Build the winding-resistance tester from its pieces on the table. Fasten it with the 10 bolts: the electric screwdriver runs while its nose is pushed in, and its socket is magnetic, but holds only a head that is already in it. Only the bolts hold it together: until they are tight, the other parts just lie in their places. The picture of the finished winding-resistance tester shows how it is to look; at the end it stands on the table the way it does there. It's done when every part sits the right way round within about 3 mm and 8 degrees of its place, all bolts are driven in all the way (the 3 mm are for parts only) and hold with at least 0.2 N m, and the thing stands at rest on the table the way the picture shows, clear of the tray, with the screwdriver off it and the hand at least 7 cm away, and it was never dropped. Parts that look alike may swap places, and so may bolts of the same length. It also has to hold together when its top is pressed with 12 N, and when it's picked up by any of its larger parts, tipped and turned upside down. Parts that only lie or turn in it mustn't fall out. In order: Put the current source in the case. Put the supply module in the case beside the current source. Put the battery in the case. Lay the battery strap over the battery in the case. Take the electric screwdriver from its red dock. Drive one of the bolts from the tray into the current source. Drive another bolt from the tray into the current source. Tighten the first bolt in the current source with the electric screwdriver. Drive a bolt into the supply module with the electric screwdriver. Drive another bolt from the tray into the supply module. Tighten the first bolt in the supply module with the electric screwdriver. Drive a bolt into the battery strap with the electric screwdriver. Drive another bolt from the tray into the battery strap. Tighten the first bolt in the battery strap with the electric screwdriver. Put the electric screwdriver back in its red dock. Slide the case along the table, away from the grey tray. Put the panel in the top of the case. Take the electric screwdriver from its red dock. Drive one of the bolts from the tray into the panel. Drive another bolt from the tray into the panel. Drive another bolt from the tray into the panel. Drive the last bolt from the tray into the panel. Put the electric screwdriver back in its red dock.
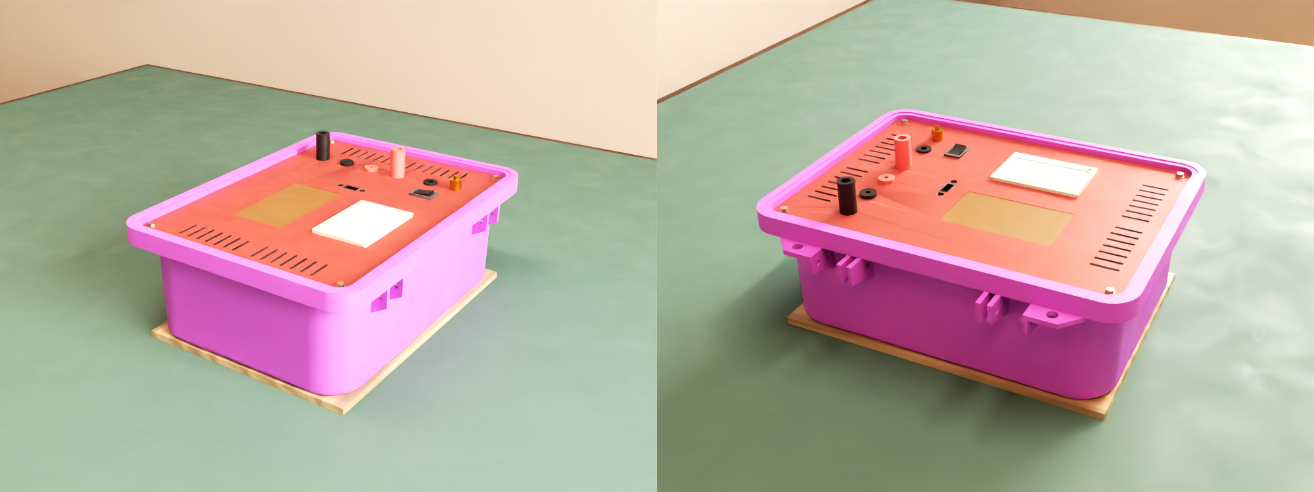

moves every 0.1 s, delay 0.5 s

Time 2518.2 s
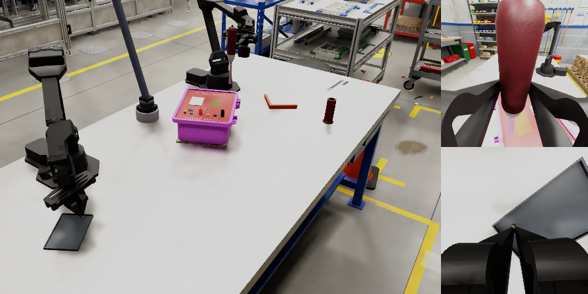C531 R411708486509599508450512414002 L515635653462527412409503540035

R552490553509476477500 L475482438492507503500
R550490554508477477500 L475483439492506503500
R549490555508478477500 L474484441492505503500
R547489556508479477500 L473487442491504503500
R545488557508479477500 L473491442491503502500
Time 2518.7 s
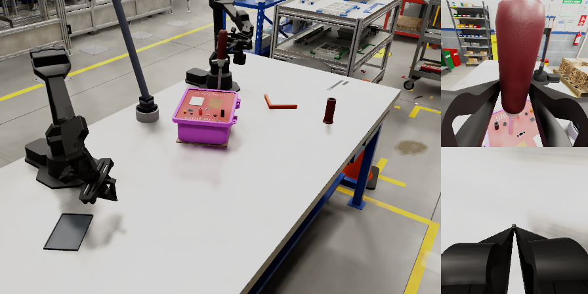C531 R433705502531591528488533406002 L504632629448522417415502553035

R542488559508480477500 L473495443492502503500
R540488561507481477500 L474500443493502503500
R538488562507482477500 L476502448
R538487560506482476500 L479504454494501503500
R535487559506483476500 L483500464495501503500
